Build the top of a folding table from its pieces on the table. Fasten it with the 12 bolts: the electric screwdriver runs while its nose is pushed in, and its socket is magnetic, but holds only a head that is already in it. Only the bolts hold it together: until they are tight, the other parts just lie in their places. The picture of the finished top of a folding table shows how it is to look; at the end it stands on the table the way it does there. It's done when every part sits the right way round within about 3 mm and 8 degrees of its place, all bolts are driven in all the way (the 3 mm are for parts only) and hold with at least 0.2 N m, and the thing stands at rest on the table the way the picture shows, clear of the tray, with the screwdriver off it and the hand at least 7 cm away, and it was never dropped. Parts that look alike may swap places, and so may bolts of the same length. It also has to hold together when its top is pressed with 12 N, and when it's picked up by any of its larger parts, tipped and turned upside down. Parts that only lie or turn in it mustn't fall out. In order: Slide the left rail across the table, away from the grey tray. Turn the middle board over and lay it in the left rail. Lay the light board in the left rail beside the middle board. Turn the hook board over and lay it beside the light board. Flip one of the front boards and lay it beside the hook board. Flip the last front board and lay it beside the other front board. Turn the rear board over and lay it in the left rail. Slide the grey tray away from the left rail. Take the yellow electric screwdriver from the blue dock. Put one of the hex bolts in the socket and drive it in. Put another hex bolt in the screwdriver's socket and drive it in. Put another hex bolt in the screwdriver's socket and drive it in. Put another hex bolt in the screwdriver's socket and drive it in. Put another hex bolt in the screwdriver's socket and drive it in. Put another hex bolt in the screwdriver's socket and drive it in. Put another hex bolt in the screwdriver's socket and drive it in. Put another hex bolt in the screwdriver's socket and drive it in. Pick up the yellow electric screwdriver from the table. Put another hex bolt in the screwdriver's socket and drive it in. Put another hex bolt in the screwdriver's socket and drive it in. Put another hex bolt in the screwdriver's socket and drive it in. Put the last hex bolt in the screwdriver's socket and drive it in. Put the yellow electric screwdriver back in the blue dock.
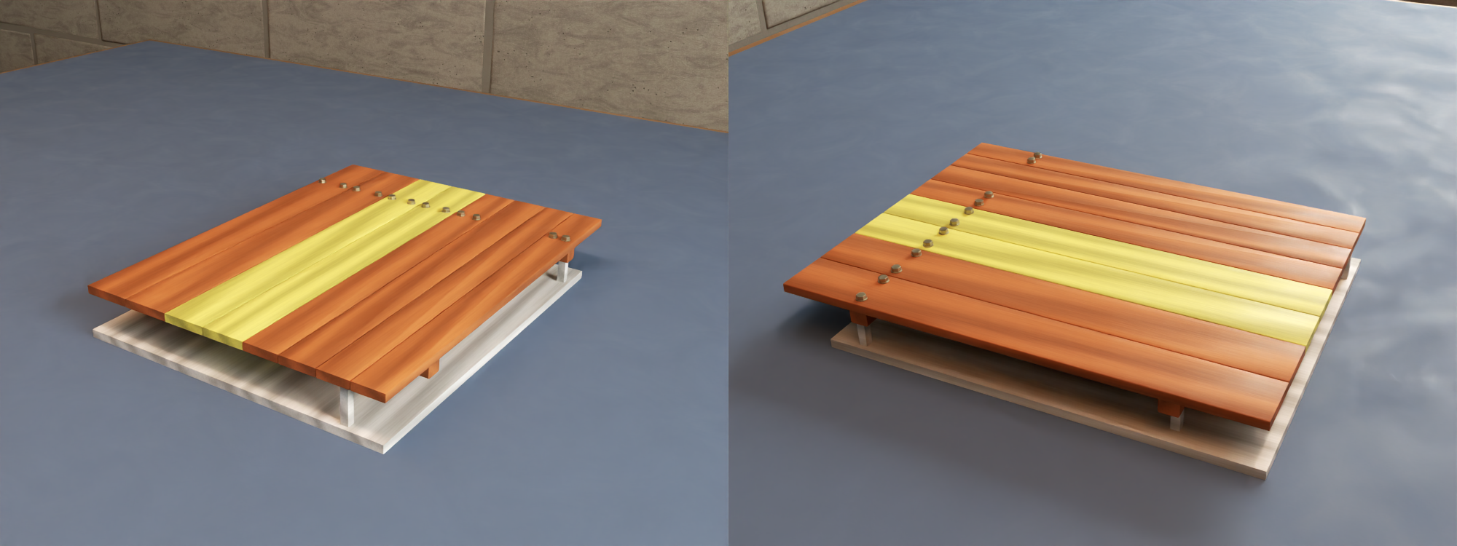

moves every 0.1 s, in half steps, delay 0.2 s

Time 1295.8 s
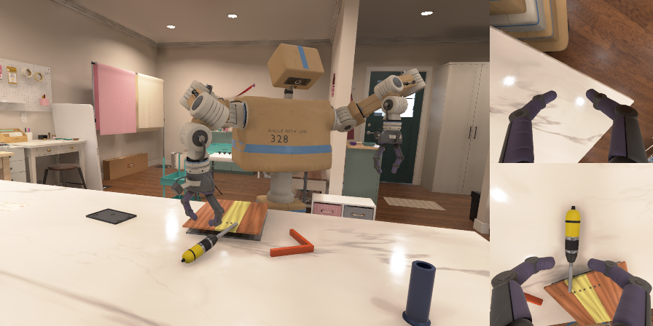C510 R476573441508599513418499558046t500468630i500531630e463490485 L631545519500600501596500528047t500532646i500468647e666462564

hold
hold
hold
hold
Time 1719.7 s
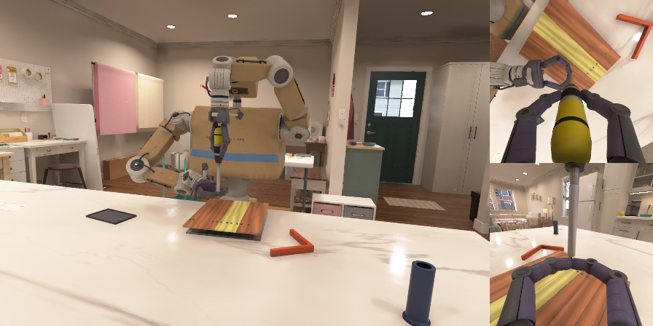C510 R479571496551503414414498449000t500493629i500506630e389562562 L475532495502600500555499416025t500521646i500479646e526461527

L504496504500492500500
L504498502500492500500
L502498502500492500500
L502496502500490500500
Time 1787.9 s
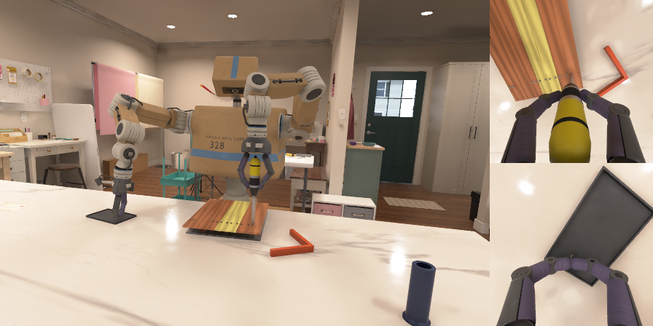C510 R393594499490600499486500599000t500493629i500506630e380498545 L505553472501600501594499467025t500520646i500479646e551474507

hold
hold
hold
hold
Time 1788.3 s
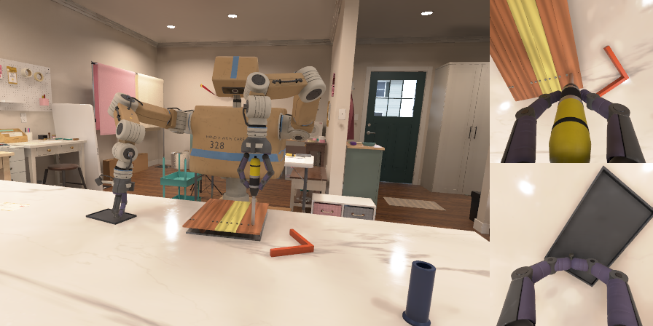C510 R393594499490600499486500599000t500493629i500506630e380498545 L505553472501600501594499467025t500520646i500479646e551474507

hold
L502506504
hold
hold
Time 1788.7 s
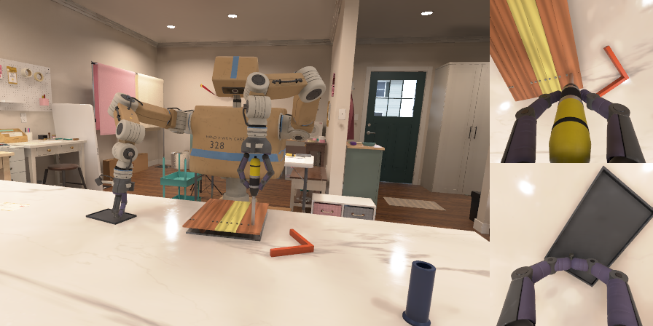C510 R393594499490600499486500599000t500493629i500506630e380498545 L505553472501600501594499467025t500520646i500479646e551474507

L502506502
hold
hold
hold
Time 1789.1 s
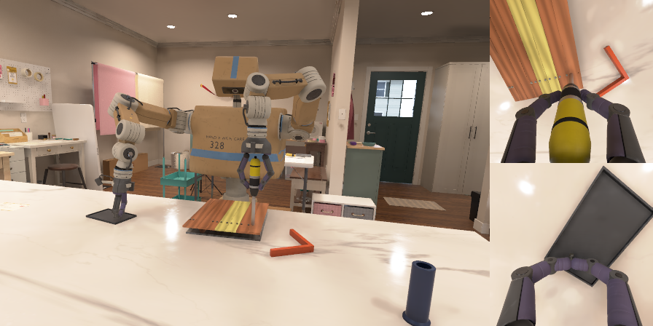C510 R393594499490600499486500599000t500493629i500506630e380498545 L505553472501600501594499467025t500520646i500479646e551474507

hold
hold
hold
L502506504
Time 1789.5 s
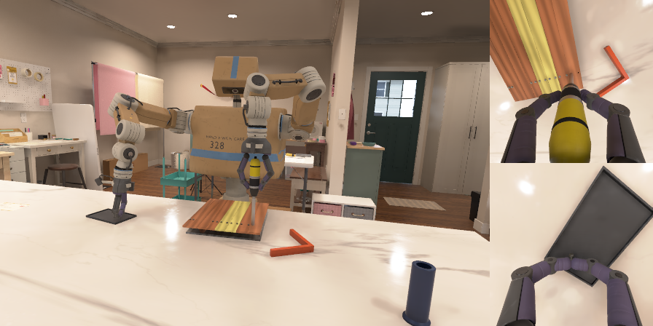C510 R393594499490600499486500599000t500493629i500506630e380498545 L505553472501600501594499467025t500520646i500479646e551474507

hold
hold
hold
hold
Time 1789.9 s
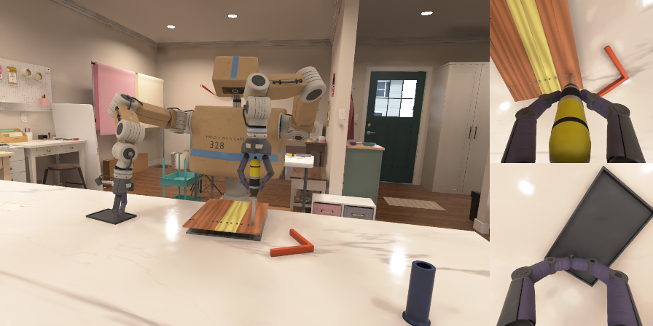C510 R393594499490600499486500599000t500493629i500506630e380498545 L505554472501600501594499467025t500520646i500479646e551474507

hold
hold
hold
hold
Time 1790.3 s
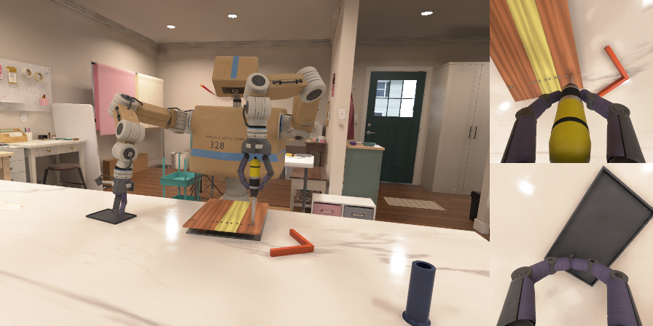C510 R393594499490600499486500599000t500493629i500506630e380498545 L505554472501600501594499467025t500520646i500479646e551474507

hold
hold
hold
hold
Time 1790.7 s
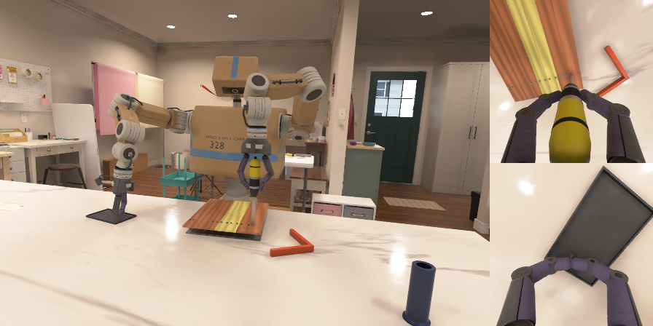C510 R393594499490600499486500599000t500493629i500506630e380498545 L505554472501600501594499467025t500520646i500479646e551474507

hold
hold
hold
hold
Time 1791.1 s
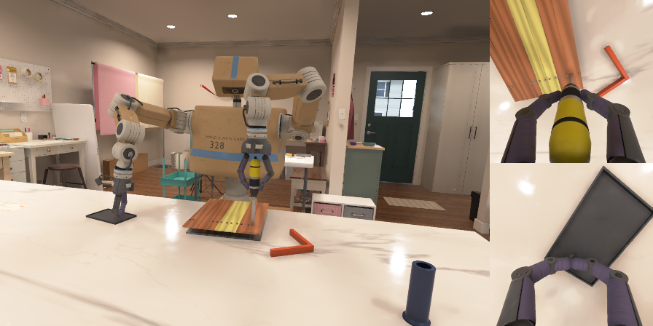C510 R393594499490600499486500599000t500493629i500506630e380498545 L505554472501600501594499467025t500520646i500479646e551474507

hold
hold
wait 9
Rt500502500
hold
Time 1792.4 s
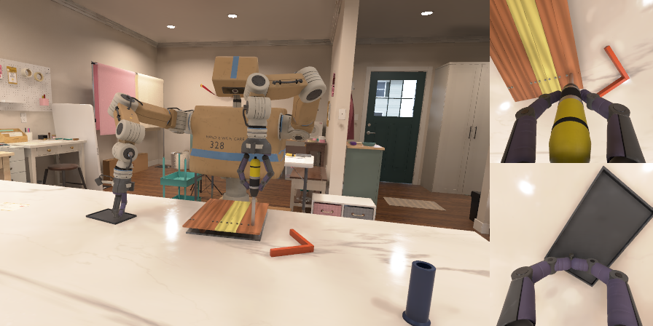C510 R393594499490600499486500599000t500493629i500506630e380498545 L505554472501600501594499467025t500520646i500479646e551474507

hold
Rt500502499
hold
hold
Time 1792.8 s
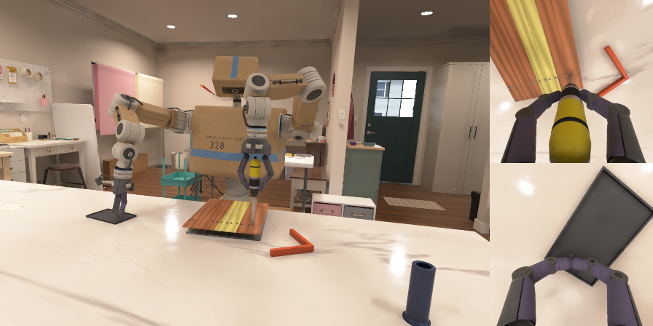C510 R393594499490600499486500599000t500493630i500506630e380498545 L505554472501600501594499467025t500520646i500479646e551474507

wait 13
Ri500496497
hold
hold
Rt500503498
hold
hold
hold
Ri500496498
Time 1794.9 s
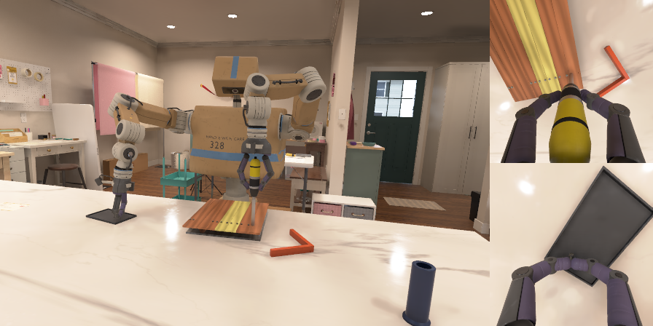C510 R393594499490600499486500599000t500493630i500506629e380498545 L505554472501600501594499467025t500520646i500479646e551474507

hold
hold
hold
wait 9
Rt500503497
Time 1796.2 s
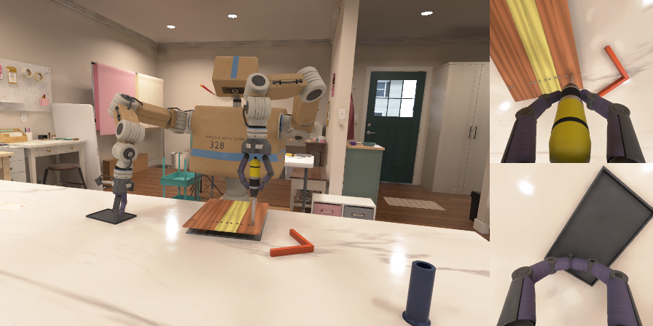C510 R393594499490600499486500599000t500493630i500506630e380498545 L505554472501600501594499467025t500520646i500479646e551474507

hold
hold
Rt500503498
hold
hold
Lt500477489
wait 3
Lt500477490
hold
hold
R502494502500508500500
R502490504500522500500
R500482504500540500500 L506502502500500504500
R500474504500560500500 L512500499503500508500
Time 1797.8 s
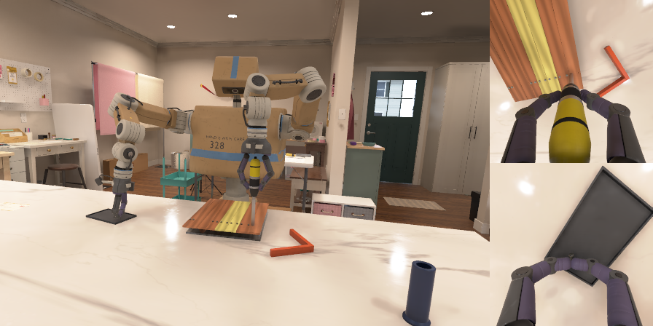C510 R393594499490600499488500599000t500493630i500507630e380498545 L505554472501600501594499467025t500520645i500479646e551474507

R502468506500580500500 L518500497505500512500
R503462508500596500500e514490493 L522502496507498518500
R501460510500608500500e516478495 L526504494508498521500
R501460512502612500500e514472499 L530506494508500523500
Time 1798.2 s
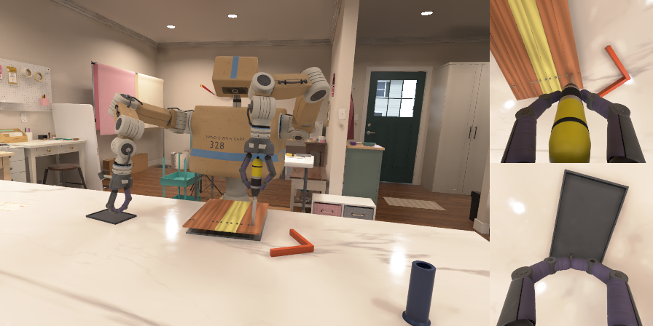C510 R392589499491600503530500595000t500493629i500507630e380498545 L507553471496600502594504467025t500520645i500479646e555475507

R499464518502614500500e504476506 L530506494508500523500
R498468524500612500500e489484513 L526506494508500521500
R496474530500614500500e476486524 L522504496507500518500
R497476536500614500500e468488530 L516500499505500514500
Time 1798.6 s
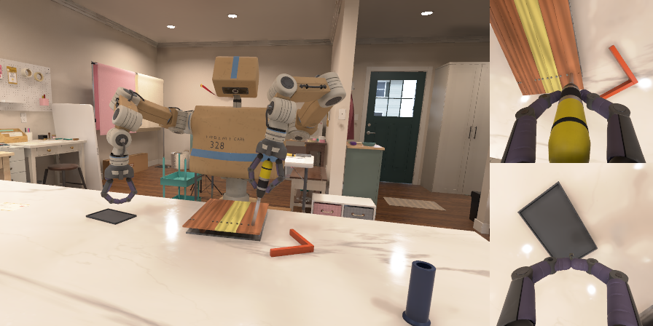C510 R390581501497600509590499543000t500493629i500507630e381492546 L512554470480598507592521468025t500520645i500479646e569478506

R495480540502614500500e463492537 L510496499503500510500
R495478538502612498500e461494541 L502488502
R495480538500612498500e459494545 L498478504500500498500
R495480542500614500500 L494470504498500494500i500533484
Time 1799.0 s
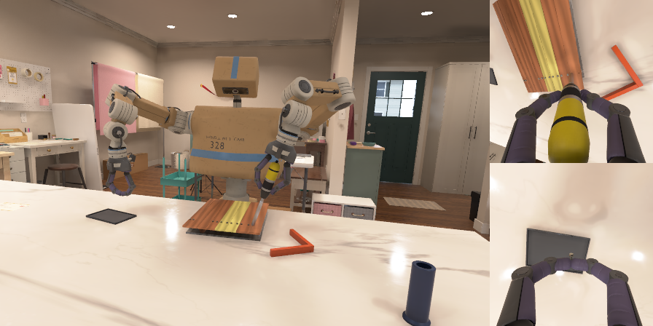C510 R388577509504600508592500461000t500493629i500507630e374489554 L515554469471595511590531469025t500520645i500479646e576481506

R491478545502612498500e456504557 L488470507495500488500
R487478547502604494500e461500565 L483472509495500484500
R480474552501596488500 L475470510493500481500
R474472558499584482500 L473472514492500477500
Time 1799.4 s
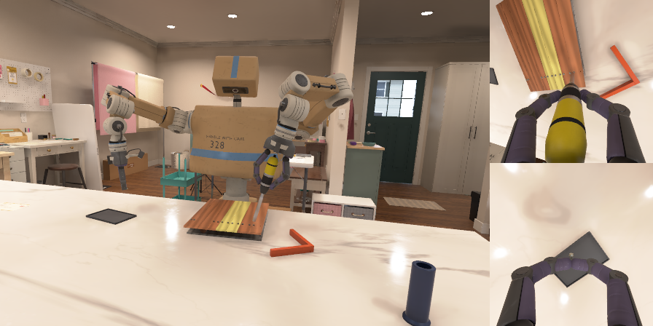C510 R386573519510600502535499406000t500493629i500507630e364488565 L514549469475596510591527468025t500520645i500479646e572478506

R468472561496568478500 L469472516490502477500e417462518
R464472561494554474500 L463474521490506479500e416460526
R468474557492540475500 L460474525493514482500
R478478550490530477500 L460476529495520488500
